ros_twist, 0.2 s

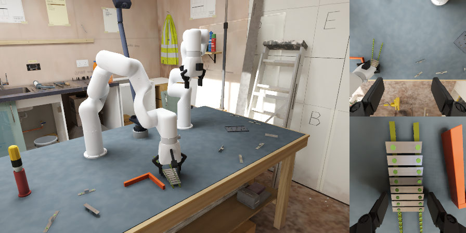R 507 -135 24, 0 0 -100, -41 -91 0, 76. L 364 145 374, 0 0 -100, 0 100 0, 89. Camera 1304 -710 613, -75 58 -31, 61 79 -2

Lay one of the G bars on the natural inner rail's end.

right_twist: {linear: {x: 0.000, y: 0.000, z: 0.008}, angular: {x: 0.00, y: 0.00, z: 0.00}}
right_gripper: {position: 0.076}
left_twist: {linear: {x: 0.000, y: 0.000, z: 0.000}, angular: {x: 0.00, y: 0.00, z: 0.00}}
left_gripper: {position: 0.089}
